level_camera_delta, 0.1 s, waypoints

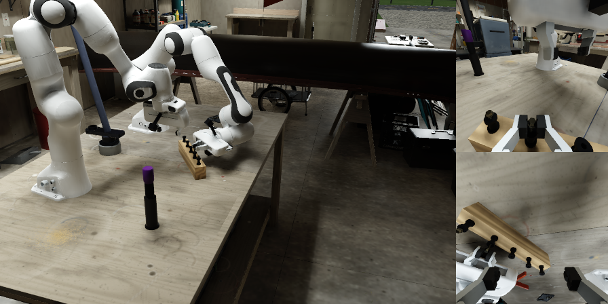R -239 574 1515, 8 98 16, -90 0 43, 80. L -123 645 1513, -83 7 -55, -55 -4 83, 11. Camera 1511, 1 40 92, 100 -2 0

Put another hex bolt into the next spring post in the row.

R500500500500499500500 L500507499500500499490
